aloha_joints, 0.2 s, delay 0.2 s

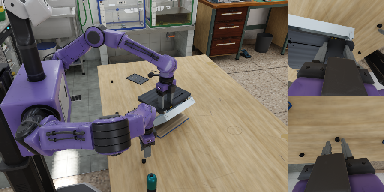R joints 117 37 50 114 -58 -72 78, 443 -141 64, 0 1 -100, 14 -99 -1, 34. L joints 132 -12 20 66 14 -77 -12, 586 40 181, 0 0 -100, -86 -51 0, 53. Torso joints 680. Base. Camera 292 -844 827, 17 82 -55, 98 -22 -1
[2.299, -0.212, 0.357, 1.148, 0.238, -1.339, -0.203, 0.56, 2.039, 0.640, 0.868, 1.986, -1.018, -1.248, 1.368, 0.36, 0.680, 0.000, 0.000, 0.000]

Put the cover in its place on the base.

[2.297, -0.212, 0.356, 1.147, 0.238, -1.341, -0.203, 0.72, 2.039, 0.640, 0.867, 1.986, -1.018, -1.249, 1.368, 0.36, 0.680, 0.000, 0.000, 0.000]
